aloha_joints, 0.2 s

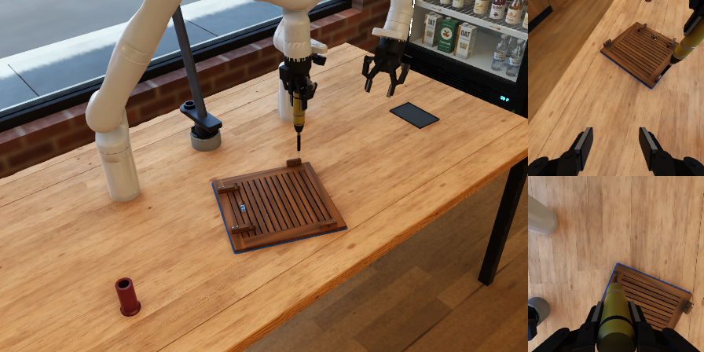R joints 56 33 -11 74 6 72 -157, 308 143 1000, 1 2 -100, 100 0 1, 33. L joints -85 34 -74 113 2 54 85, 400 381 990, 18 -49 -86, -94 -33 0, 60. Camera 1337 -752 1770, -64 47 -61, 62 79 -4
[-1.491, 0.592, -1.287, 1.973, 0.028, 0.936, 1.487, 0.71, 0.981, 0.582, -0.184, 1.291, 0.106, 1.260, -2.740, 0.39]

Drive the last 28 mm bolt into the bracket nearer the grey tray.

[-1.492, 0.592, -1.287, 1.973, 0.028, 0.936, 1.487, 0.71, 0.981, 0.584, -0.183, 1.296, 0.106, 1.252, -2.740, 0.27]
